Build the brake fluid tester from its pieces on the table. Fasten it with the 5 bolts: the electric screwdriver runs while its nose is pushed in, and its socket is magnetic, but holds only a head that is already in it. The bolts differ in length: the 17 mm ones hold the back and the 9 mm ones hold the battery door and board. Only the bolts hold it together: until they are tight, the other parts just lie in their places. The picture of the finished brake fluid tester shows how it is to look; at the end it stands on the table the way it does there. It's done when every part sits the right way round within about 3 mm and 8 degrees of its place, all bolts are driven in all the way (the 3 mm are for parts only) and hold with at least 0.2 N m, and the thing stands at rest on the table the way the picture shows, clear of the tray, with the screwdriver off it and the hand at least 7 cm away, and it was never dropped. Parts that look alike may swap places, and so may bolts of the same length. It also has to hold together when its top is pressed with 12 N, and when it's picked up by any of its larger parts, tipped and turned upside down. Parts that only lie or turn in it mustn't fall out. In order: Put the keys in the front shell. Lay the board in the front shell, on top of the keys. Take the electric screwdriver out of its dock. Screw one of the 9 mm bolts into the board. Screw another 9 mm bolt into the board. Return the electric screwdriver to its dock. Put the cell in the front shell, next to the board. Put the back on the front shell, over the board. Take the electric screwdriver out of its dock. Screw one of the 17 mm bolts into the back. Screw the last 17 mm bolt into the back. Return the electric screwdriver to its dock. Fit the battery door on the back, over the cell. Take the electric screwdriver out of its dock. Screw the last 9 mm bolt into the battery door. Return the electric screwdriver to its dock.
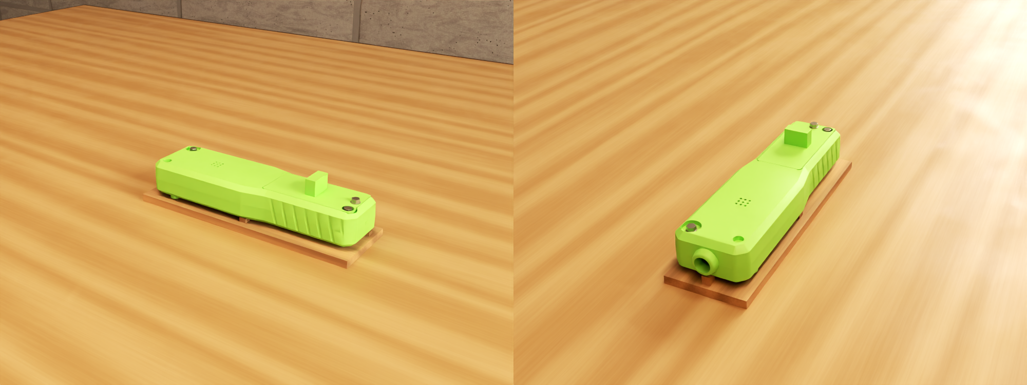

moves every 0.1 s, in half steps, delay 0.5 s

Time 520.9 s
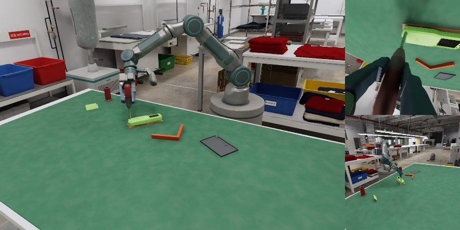C525 R446611530509571430599504516031e524527592

hold
hold
hold
hold
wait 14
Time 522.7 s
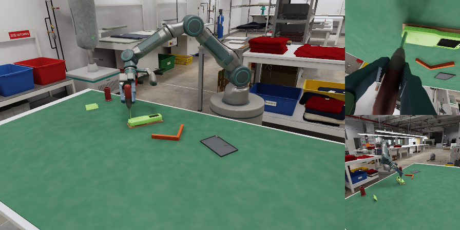C525 R445611530508571430599504515031e525526592

hold
hold
hold
hold
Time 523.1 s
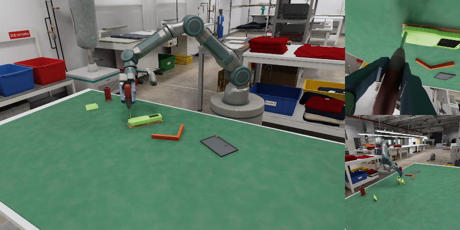C525 R445611530508571430599504515031e525526592

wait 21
R505516498
R500508500
R497498501
R499496502498500499500
R506494502498500506500
R507498503498500510500
R509500504497500512500
R511502505495500513500
R515502506493500517500
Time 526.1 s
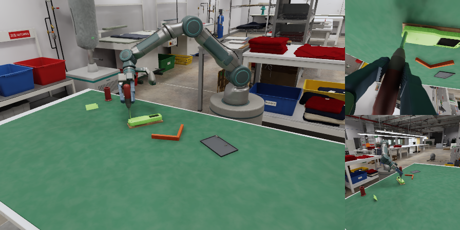C525 R445610530510570430599501516031e524527592

R517502505495500517500
R519504506494500519500
R519504506494500519500
R520504504494500519500
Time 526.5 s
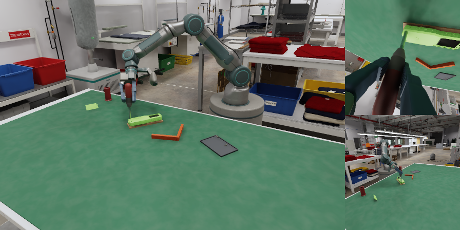C525 R447610531505569428598508515031e527524593

R520504504494498519500
R519504506492498518500
R519504506493498517500
R517504505494498515500
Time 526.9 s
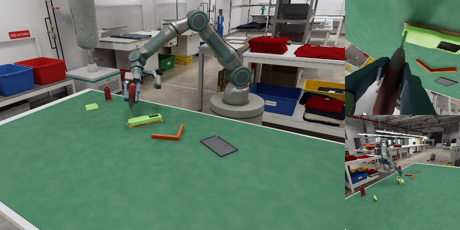C525 R450611532496565424596522514031e532519595

R516504504496500514500
R515502506495500511500
R511500505497500507500
R508498506498498506500
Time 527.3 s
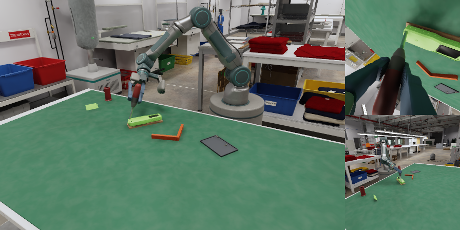C525 R453612533487560421592536513031e536516596

R507490503
R507482503
R507480503501500498500
R507484503
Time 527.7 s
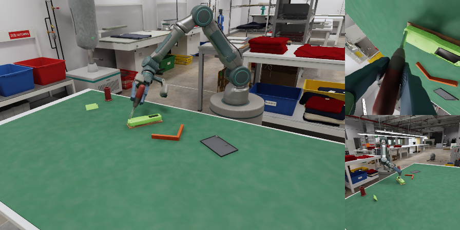C525 R455613534482555419588545511031e538515597

hold
hold
R502496501
hold
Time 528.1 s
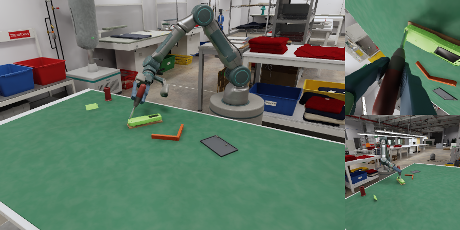C525 R456611534482555419588546512031e539514597

hold
hold
hold
hold
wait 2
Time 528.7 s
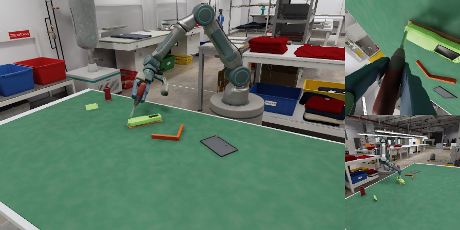C525 R456611535482555419588545512031e540514597

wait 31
R504488502
R504474502
R513454499500498500500
R531440494503492499500
R553440488504484495500
R571458480504476491500
R583478474505472489500
R588488467505472489500
R590490466507472490500
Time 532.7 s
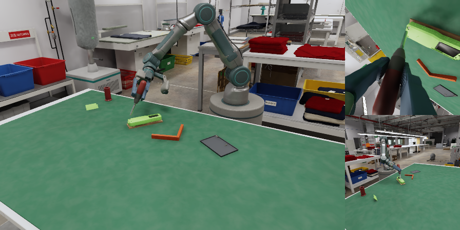C525 R458605534483555418589545512031e545511598

R592490467507470490500
R593492465508470490500
R591492465508470490500
R591494465508470490500
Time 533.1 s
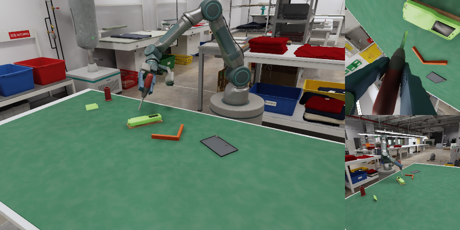C525 R472598530500559419588539528031e551507596

R588496466508470490500
R587496463508470490500
R591496460510470491500
R592496461511470494500
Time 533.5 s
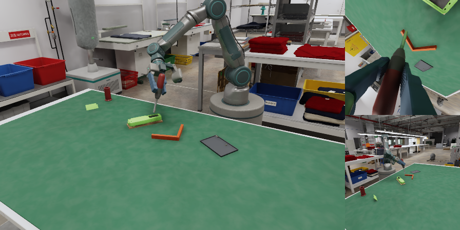C525 R490597523519563425583531547031e555506593

R592496461511470494500
R590494462509470493500
R591494460511470494500
R592496461510470496500
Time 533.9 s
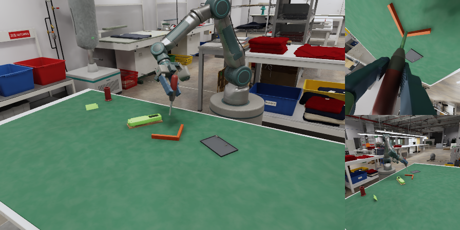C525 R507597515538566435573522565031e558505588

R595500460510472496500
R588516461510474496500
R575540466510478498500
R555556473505482498500
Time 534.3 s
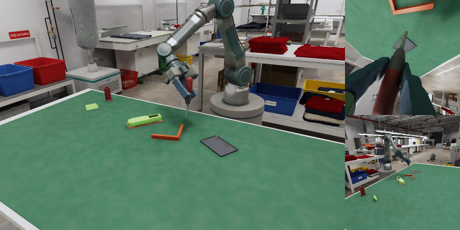C525 R525597507554568450559513580031e561505582

R532558485503490499500
R515548495
R506534500
R501518503499500502500
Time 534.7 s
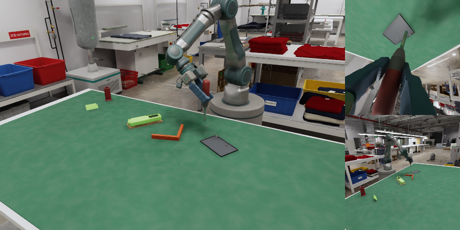C525 R543599499563570468542504591031e563507574

R499506502
hold
hold
hold
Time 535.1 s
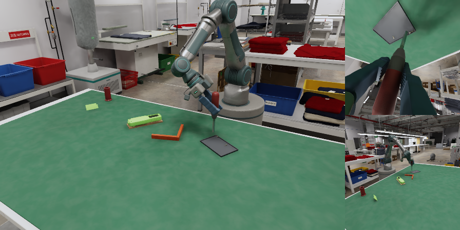C525 R550610496566570474536501593031e560510569

hold
hold
hold
hold
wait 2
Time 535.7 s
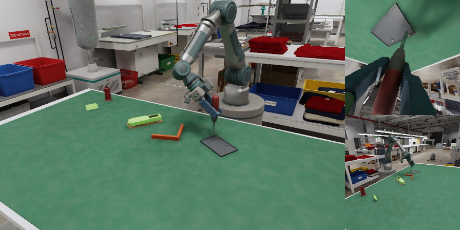C525 R549612496566571474536502593031e560510568

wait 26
R504498502
R507500503
R511500505
R512500507
R512500507
R513500505
R514500504500498500500
R514500504
R511500505
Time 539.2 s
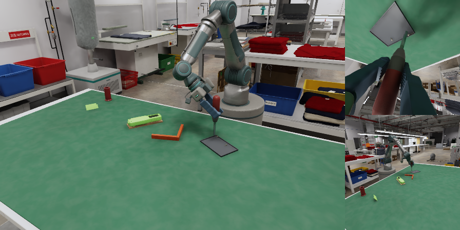C525 R551613497566571474536502593031e561510569

R509500504
R508502501
R507502499
R507502499
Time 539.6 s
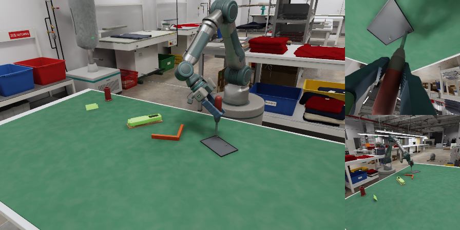C525 R553614497566571474535501594031e562509569

hold
R504500502
R504500502
R504500502
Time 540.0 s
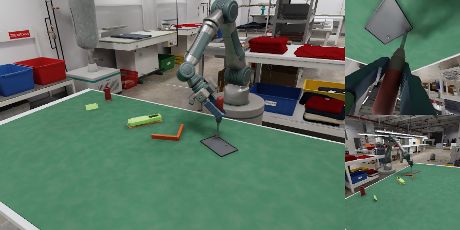C525 R555615497566571474535501594031e562509568

R501496503
R502496501
hold
hold
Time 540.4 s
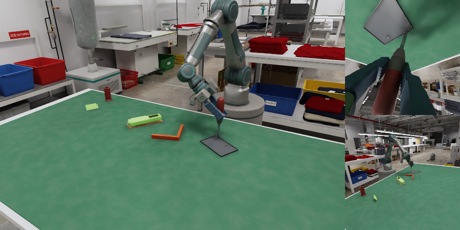C525 R556616497566571474535502594031e562509568

hold
hold
hold
hold
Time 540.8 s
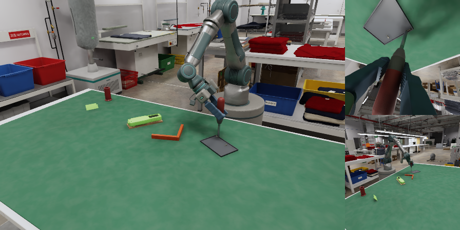C525 R556616497566571474535502594031e562509568

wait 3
R501500503499500497500
R502500501499504497500
R501500498500508500500
R502500496500516500500
R499498491501524498500
R497498488500530500500
R495498485500534500500
R495498487500538500500
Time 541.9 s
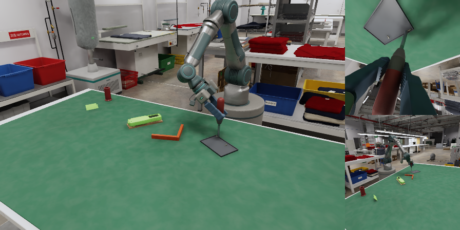C525 R556616497566570472537502593031e562509569

R493498486500540500500
R493498486499538502500
R493498486499534502500
R494498489500530500500
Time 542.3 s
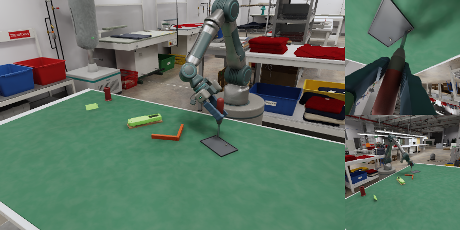C525 R555616495560570462552501585031e565507572

R495498491500526500500
R496498494500520500500
R497496497500512500500
R499496497500506500500
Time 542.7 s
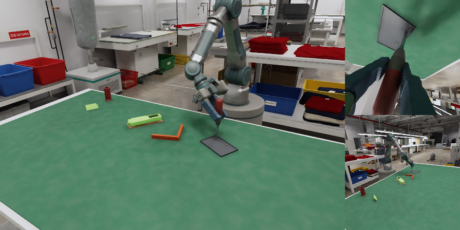C525 R553616492547570447573502568031e569504577

hold
hold
hold
hold
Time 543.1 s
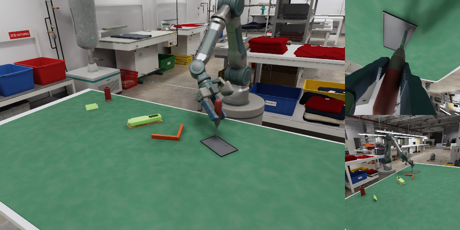C525 R552616490538570440584501555031e572503579

hold
hold
hold
hold
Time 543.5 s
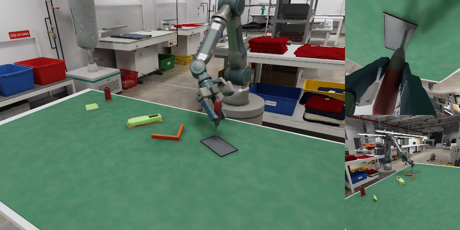C525 R552616489537570439585501553031e572503579

hold
hold
hold
hold
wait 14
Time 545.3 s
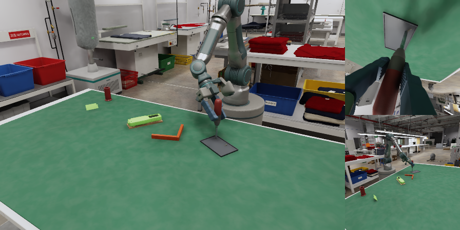C525 R552616489537570439585501553031e572503579

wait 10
R501498503
hold
R501498507
R503498512
R506498518
R506498518
R503498512
hold
hold
hold
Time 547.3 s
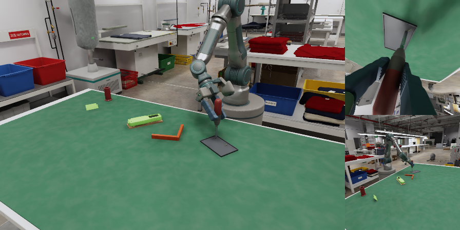C525 R552616491537570439585502553031e573502580

hold
hold
hold
R502494501
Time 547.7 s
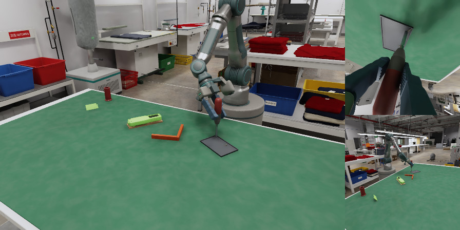C525 R553616493537570439585501553031e573502581

R502488496502502501500
R502486490510504502500
R502492479519508501500
R500498470528510501500
R497502466532512501500
R492504466537512500500
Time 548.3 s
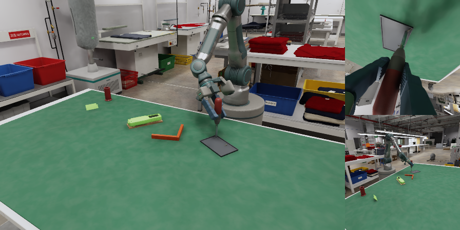C525 R553615492537571440585501553031e574502581

R492508466537512500500
R491510466538510498500
R493510465536508496500
R492512466537508494500
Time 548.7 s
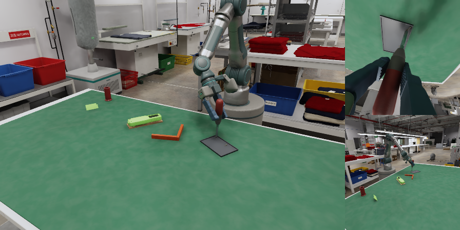C525 R553615487533581451588492547031e575503577

R492516468537508494500
R491518470538506492500
R492520473536504491500
R493524475537504490500
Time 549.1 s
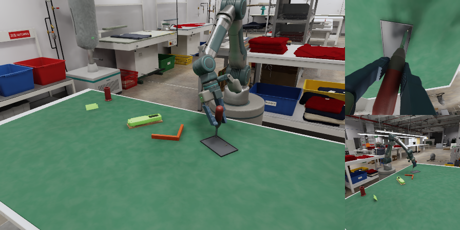C525 R551618480532591472591479537031e572507566

R493524480537502490500
R493524482536500487500
R492522484534500486500
R494520489530500486500
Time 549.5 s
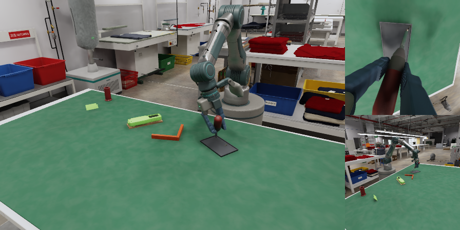C525 R549622473536593496591466525031e566518550

R499516493524500489500
R502514496516498492500
R501514498509498495500
R500510500503500497500
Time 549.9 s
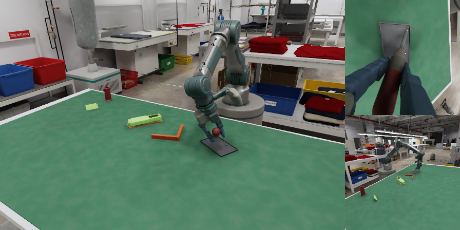C525 R547627469544588519587453513031e559534535

hold
R499498502500500500500
hold
hold
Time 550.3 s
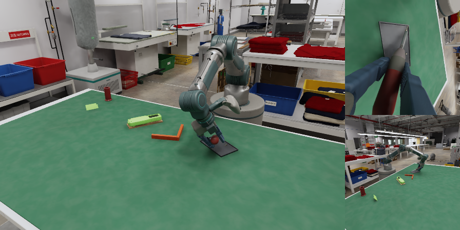C525 R547631467549581531584446507031e556546527

hold
hold
hold
R501498503
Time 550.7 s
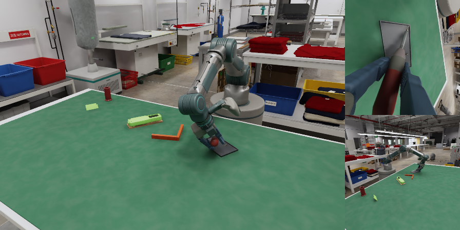C525 R547632467550581532584446507031e555547527

R501500503
hold
R502500501
R502500501
R501502503
R501500503
R501496503
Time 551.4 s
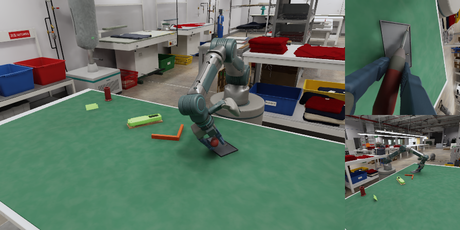C525 R547632467550581532584446507031e555547526

hold
hold
hold
hold
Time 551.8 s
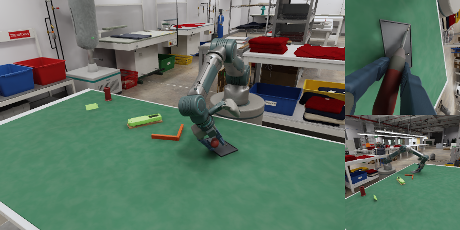C525 R547633467550580532584445507031e555548526

hold
hold
hold
hold
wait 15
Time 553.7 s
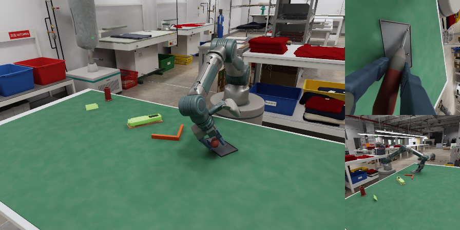C525 R547633467550581532584446507031e555548526

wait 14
R501496503500498500500
R507494503500494500500
R513494505500490500500
R514492508500490500500
R511492511502492501500
R505494513
R503496512
R501498509
R500502506500502504500
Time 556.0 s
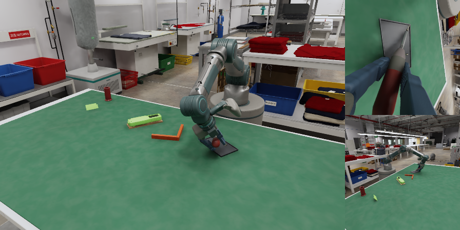C525 R549633468549581534583445511031e557547526

R500506504502508516500
R498506504505512528500
R498504504507516535500
R497504503506516537500
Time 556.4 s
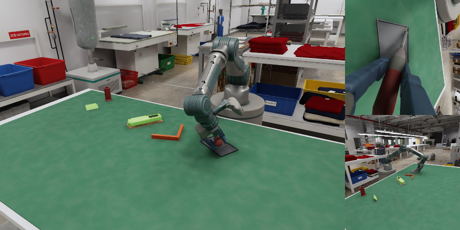C525 R550632469547581536583446513031e558546527

R494504504506516537500
R494504504508516538500
R494504504508516538500
R493502506506516537500
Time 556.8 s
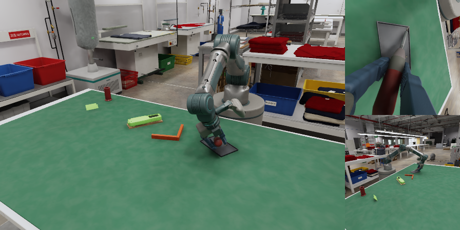C525 R549634469538586535590457507031e561541528

R493502506507514535500
R493500506509514536500
R494502504508516538500
R494500504506516537500
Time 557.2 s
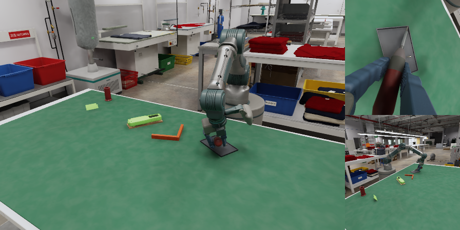C525 R548635469520592534598481495031e567537528

R494500504506516537500
R492500503506516537500
R492502503504516536500
R492500503504516532500
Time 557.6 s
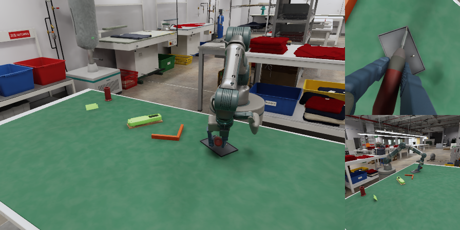C525 R547636469500593537599506484031e573536528

R496496505503510519500
R499494502
R500490496498500499500
R501490492498498495500
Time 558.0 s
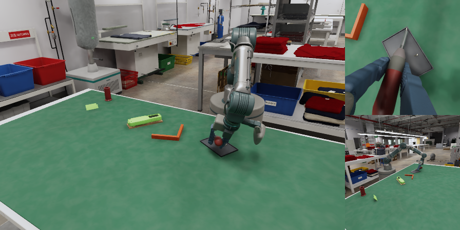C525 R546637469480589542591532475031e578538525

R501488492494494489500
R504486495491490481500
R505484498487486475500
R506484496486484472500
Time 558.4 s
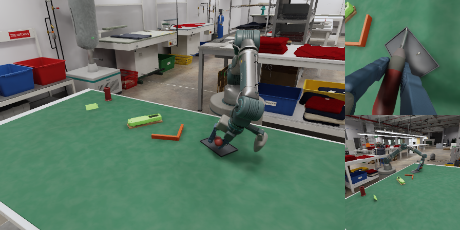C525 R545637469473585545586543471031e579539524

R506484496486484470500
R506484496488486471500
R506484496490486472500
R503486497491488475500
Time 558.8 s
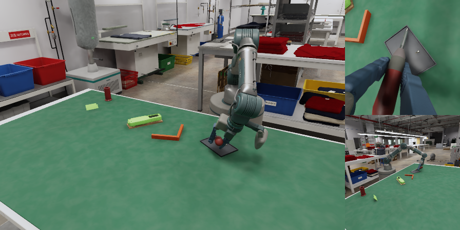C525 R546635467479590539591533474031e578536527

R503488499493490480500
R502490501495492485500
R502490501498494490500
R501492503499498493500
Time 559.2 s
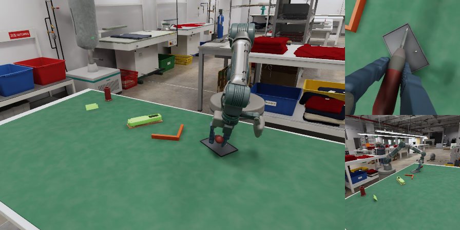C525 R547633466494595529598511482031e574532531

R499494502499500497500
R499496502
hold
hold
